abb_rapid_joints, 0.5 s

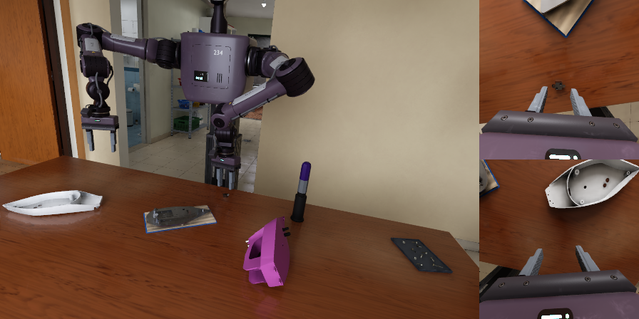R joints 109 64 -126 115 -69 -1 -63, 406 -300 172, 0 0 -100, 36 -93 0, 65. L joints 84 28 -130 124 -60 -29 -17, 261 137 53, 3 7 -100, -32 -95 -7, 45. Torso joints 782. Base. Camera 1187 418 493, -92 -23 -32, -27 96 8
T_ROB_R: MoveAbsJ [108.9,63.9,-126.1,115.2,-69.4,-0.5,-62.5], vmax, fine, tool0;
T_ROB_R: g_MoveTo 64.7;
T_ROB_L: MoveAbsJ [84.1,28.3,-129.7,124.3,-60.1,-28.7,-17.0], vmax, fine, tool0;
T_ROB_L: g_MoveTo 45.5;
Set_torso [781.5];
Set_base [0.0,0.0,0.0];

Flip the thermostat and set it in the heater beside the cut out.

T_ROB_R: MoveAbsJ [108.9,63.9,-126.1,115.3,-69.4,-0.5,-62.5], vmax, fine, tool0;
T_ROB_L: MoveAbsJ [84.2,28.4,-129.7,124.4,-60.1,-28.7,-17.0], vmax, fine, tool0;
T_ROB_L: g_MoveTo 42.5;
Set_base [0.0,0.1,0.0];
